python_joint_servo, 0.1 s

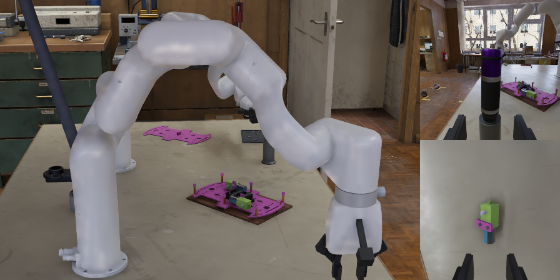R joints 0 30 -31 103 22 55 52, 563 -578 102, 0 5 -100, -100 5 0, 36. L joints -19 51 -23 92 77 120 -149, 554 404 145, 11 -99 0, -99 -11 -1, 52. Camera 208 -1636 709, 8 95 -30, 100 -8 0
right.servo_j([0.005, 0.522, -0.549, 1.791, 0.377, 0.954, 0.902])
right.gripper.move(0.036)
left.servo_j([-0.338, 0.885, -0.399, 1.613, 1.341, 2.099, -2.602])
left.gripper.move(0.052)

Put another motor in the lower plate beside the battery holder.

right.servo_j([-0.006, 0.543, -0.540, 1.799, 0.393, 0.923, 0.894])
